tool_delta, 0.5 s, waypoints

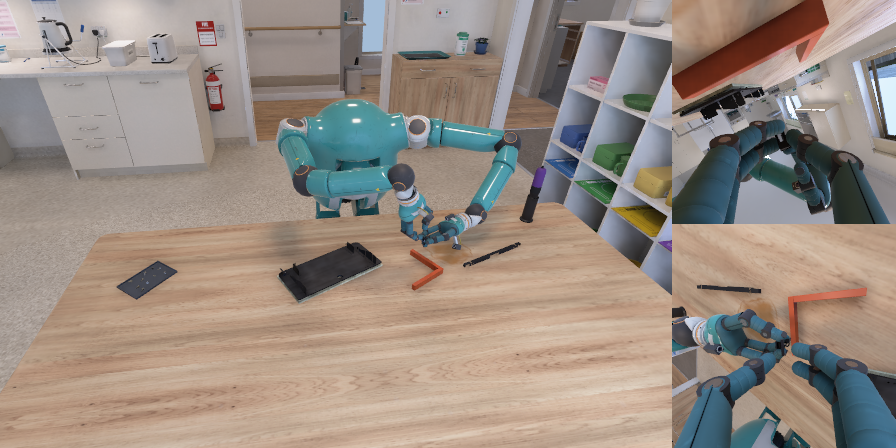R 257 677 997, 37 89 26, -72 45 -52, 17, tips 0 -18 145, 12 16 146, -12 16 147. L 288 731 1016, -81 6 -58, 49 -45 -74, 3, tips 0 11 145, 12 -7 145, -12 -11 146. Base. Camera 1586, 0 55 84, 100 0 0

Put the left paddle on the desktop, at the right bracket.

R500501502500500500501t500500500i500500500m500499500 L500500501500500500497t500492497i500503498m500510496
